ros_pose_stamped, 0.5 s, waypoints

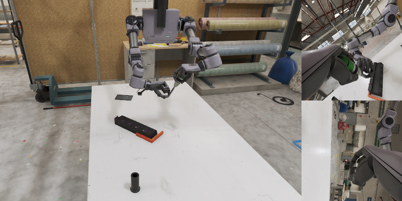R 648 2 272, 55 66 -51, -66 72 23, 0, tips 15 40 108, 21 51 110, 5 45 62, -12 43 56, -28 40 51. L 650 55 385, -6 -47 -88, 7 88 -47, 29, tips 15 -24 124, 22 -68 125, 5 -67 125, -12 -43 56, -28 -40 51. Base. Camera 1800 -199 831, -89 7 -45, 7 100 2
right_pose: {position: {x: 0.6484, y: 0.0016, z: 0.2721}, orientation: {x: -0.260, y: 0.828, z: 0.270, w: 0.417}}
right_gripper: {position: 0.0000}
right_thumb: {thumb_x: 0.0149, thumb_y: 0.0404, thumb_z: 0.1083}
right_index: {index_x: 0.0212, index_y: 0.0509, index_z: 0.1097}
right_middle: {middle_x: 0.0050, middle_y: 0.0448, middle_z: 0.0625}
right_ring: {ring_x: -0.0117, ring_y: 0.0427, ring_z: 0.0563}
right_little: {little_x: -0.0278, little_y: 0.0404, little_z: 0.0509}
left_pose: {position: {x: 0.6495, y: 0.0548, z: 0.3848}, orientation: {x: -0.043, y: -0.969, z: 0.244, w: 0.022}}
left_gripper: {position: 0.0290}
left_thumb: {thumb_x: 0.0146, thumb_y: -0.0237, thumb_z: 0.1243}
left_index: {index_x: 0.0223, index_y: -0.0679, index_z: 0.1253}
left_middle: {middle_x: 0.0050, middle_y: -0.0675, middle_z: 0.1254}
left_ring: {ring_x: -0.0118, ring_y: -0.0429, ring_z: 0.0558}
left_little: {little_x: -0.0277, little_y: -0.0401, little_z: 0.0506}
base: {forward: 0.0000, left: 0.0000, turn_left: 0.000}

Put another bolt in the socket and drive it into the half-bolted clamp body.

right_pose: {position: {x: 0.6487, y: 0.0016, z: 0.2723}, orientation: {x: -0.260, y: 0.828, z: 0.270, w: 0.417}}
right_gripper: {position: 0.0006}
right_thumb: {thumb_x: 0.0158, thumb_y: 0.0444, thumb_z: 0.1063}
right_index: {index_x: 0.0212, index_y: 0.0469, index_z: 0.1067}
right_middle: {middle_x: 0.0050, middle_y: 0.0448, middle_z: 0.0628}
right_ring: {ring_x: -0.0116, ring_y: 0.0429, ring_z: 0.0569}
right_little: {little_x: -0.0278, little_y: 0.0399, little_z: 0.0514}
left_pose: {position: {x: 0.6516, y: 0.0528, z: 0.3859}, orientation: {x: -0.040, y: -0.969, z: 0.244, w: 0.024}}
left_gripper: {position: 0.0136}
left_thumb: {thumb_x: 0.0186, thumb_y: -0.0592, thumb_z: 0.1108}
left_index: {index_x: 0.0223, index_y: -0.0519, index_z: 0.1203}
left_middle: {middle_x: 0.0040, middle_y: -0.0505, middle_z: 0.1184}
left_ring: {ring_x: -0.0116, ring_y: -0.0430, ring_z: 0.0557}
left_little: {little_x: -0.0275, little_y: -0.0402, little_z: 0.0505}
base: {forward: -0.0001, left: -0.0002, turn_left: 0.000}
